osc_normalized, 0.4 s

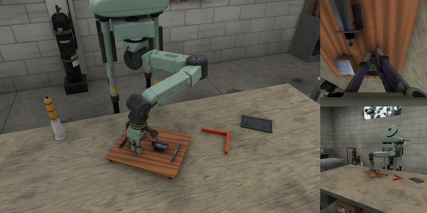R 663 -106 46, -16 -5 -99, 76 -65 -9, 11. Base. Camera 1392 -207 779, -78 22 -58, 28 96 -1

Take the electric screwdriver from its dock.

[-0.001, -0.001, 0.071, 0.000, 0.000, 0.000, 0.82, 0.000, 0.000, 0.000]
